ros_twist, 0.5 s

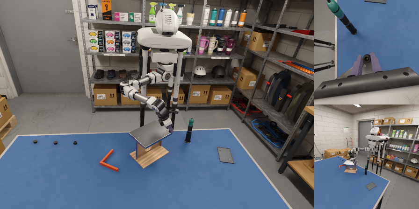R 720 -1 968, -11 45 -89, 98 20 -2, 24. Base. Camera 1649 -239 1700, -86 12 -50, 10 99 7

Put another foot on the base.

twist: {linear: {x: 0.000, y: 0.000, z: 0.017}, angular: {x: 0.00, y: 0.00, z: 0.00}}
gripper: {position: 0.038}
cmd_vel: {linear: {x: 0.000, y: 0.000}, angular: {z: 0.000}}
